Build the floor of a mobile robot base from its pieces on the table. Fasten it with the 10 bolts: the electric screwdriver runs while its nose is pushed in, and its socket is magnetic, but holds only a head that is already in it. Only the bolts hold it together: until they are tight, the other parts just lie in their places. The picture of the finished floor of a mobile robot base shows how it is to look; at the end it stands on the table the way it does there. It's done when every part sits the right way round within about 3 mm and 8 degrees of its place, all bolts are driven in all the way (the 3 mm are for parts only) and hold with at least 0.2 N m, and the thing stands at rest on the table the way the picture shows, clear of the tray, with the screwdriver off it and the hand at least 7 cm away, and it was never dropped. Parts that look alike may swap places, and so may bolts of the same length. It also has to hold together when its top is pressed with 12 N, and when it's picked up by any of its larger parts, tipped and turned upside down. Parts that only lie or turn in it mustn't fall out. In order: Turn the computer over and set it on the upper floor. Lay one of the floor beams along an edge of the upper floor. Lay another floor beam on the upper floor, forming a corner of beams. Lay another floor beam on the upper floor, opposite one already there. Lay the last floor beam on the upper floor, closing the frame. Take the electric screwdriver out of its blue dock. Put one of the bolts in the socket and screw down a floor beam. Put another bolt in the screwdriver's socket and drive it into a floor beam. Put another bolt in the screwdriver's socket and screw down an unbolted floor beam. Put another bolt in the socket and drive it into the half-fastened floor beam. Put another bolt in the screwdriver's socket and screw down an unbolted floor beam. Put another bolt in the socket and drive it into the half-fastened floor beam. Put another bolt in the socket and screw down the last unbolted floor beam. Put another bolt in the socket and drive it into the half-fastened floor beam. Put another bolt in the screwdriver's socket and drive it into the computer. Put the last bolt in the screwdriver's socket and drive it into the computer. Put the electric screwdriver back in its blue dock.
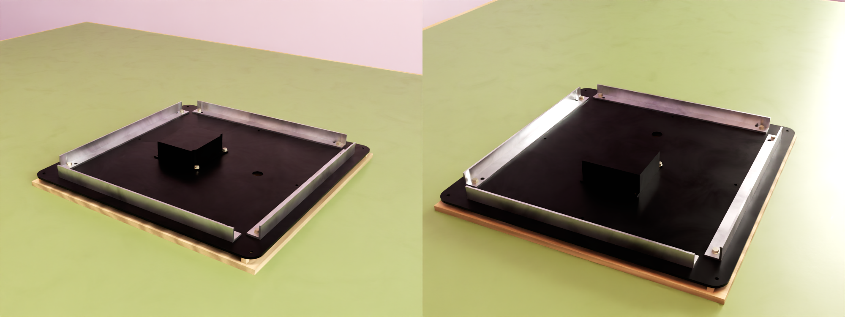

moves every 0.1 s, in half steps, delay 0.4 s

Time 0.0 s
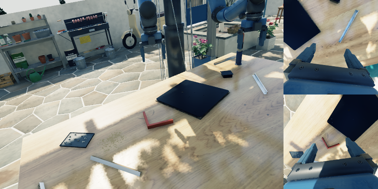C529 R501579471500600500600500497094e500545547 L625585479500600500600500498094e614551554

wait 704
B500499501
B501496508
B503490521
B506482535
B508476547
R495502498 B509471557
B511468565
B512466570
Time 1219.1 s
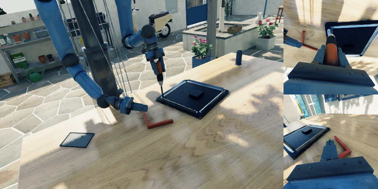C529 R485631440596523482481499402002e382571496 L508605486516595474588498548038e463569570

hold
hold
hold
hold
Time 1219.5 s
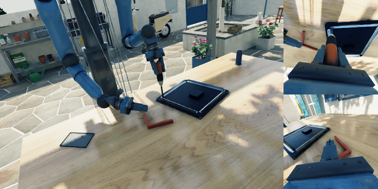C529 R485631440596523482481499402002e382571496 L508605486516595474588498548038e463569570

hold
hold
hold
hold
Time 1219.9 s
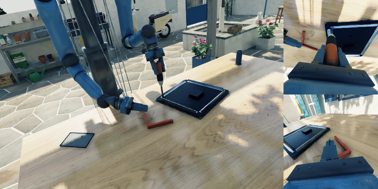C529 R485631440596523482481499402002e382571496 L508605486516595474588498548038e463569570

hold
hold
hold
hold
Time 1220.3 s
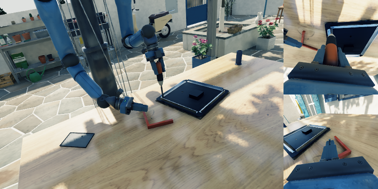C529 R485631440596523482481499402002e382571496 L508605486516595474588498548038e463569570

hold
hold
hold
hold
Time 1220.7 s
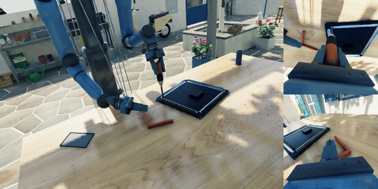C529 R485631440596523482481499402002e382571496 L508605486516595474588498548038e463569570

hold
hold
hold
hold
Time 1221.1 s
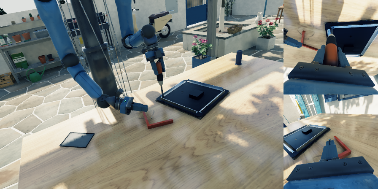C529 R485631440596523482481499402002e382571496 L508605486516595474588498548038e463569570

hold
hold
hold
hold
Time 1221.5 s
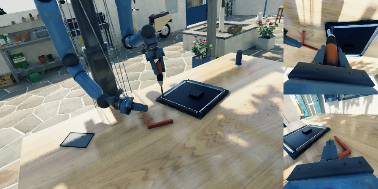C529 R485631440596523482481499402002e382571496 L508605486516595474588498548038e463569570

hold
hold
hold
hold
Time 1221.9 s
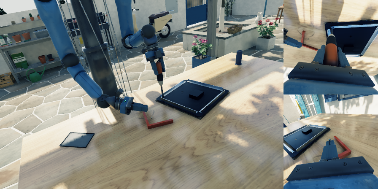C529 R485631440596523482481499402002e382571496 L508605486516595474588498548038e463569570

hold
hold
hold
hold
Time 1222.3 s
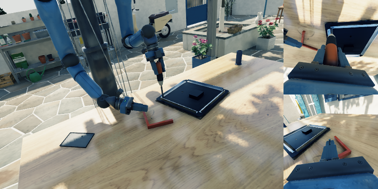C529 R485631440596523482481499402002e382571496 L508605486516595474588498548038e463569570

hold
hold
hold
hold
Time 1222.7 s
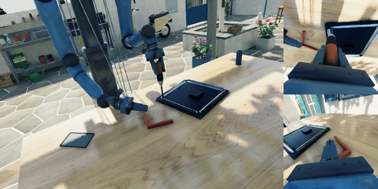C529 R485631440596523482481499402002e382571496 L508605486516595474588498548038e463569570

hold
hold
hold
hold
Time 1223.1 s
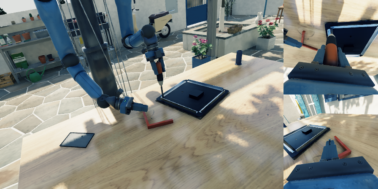C529 R485631440596523482481499402002e382571496 L508605486516595474588498548038e463569570

hold
hold
hold
hold
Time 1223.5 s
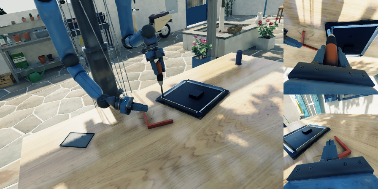C529 R485631440596523482481499402002e382571496 L508605486516595474588498548038e463569570

hold
hold
hold
hold
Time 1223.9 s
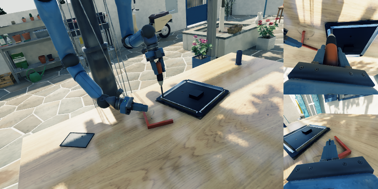C529 R485631440596523482481499402002e382571496 L508605486516595474588498548038e463569570

hold
hold
hold
L501500502
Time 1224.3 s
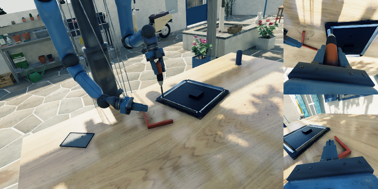C529 R485631440596523482481499402002e382571496 L508605486516595474588498548038e463569570

L501492502
L501486502
L502476499
L499466498
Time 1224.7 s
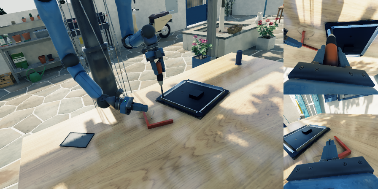C529 R485631440596523482481499402002e382571496 L508605486516595474588498548038e463569570

L498462501
L500468500
L499480498
L499490498
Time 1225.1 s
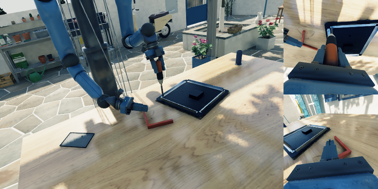C529 R485631440596523482481499402002e382571496 L508601486516595475588498548038e464569568

hold
hold
hold
hold
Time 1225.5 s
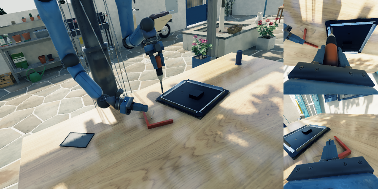C529 R485631440596523482481499402002e382571496 L508596486516595475588498548038e465570567

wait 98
L499496498
L495492491500502500500
L490486478500506500500
L480478456503514501500
L469474439503518501500
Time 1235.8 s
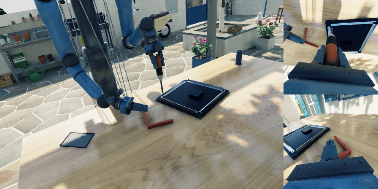C529 R485631440596523482481499402002e382571496 L508596486516595475588498548038e465570566

L463468426503522501500
L461464421503526503500
L459460417503526503500
L459462415501524502500
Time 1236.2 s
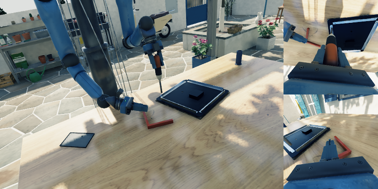C529 R485631440596523481481499402002e382571496 L506593480514596475590498543038e468570562

L461464414498522501500
L462470418498520501500
L466486423500512500500
L472498429503504501500
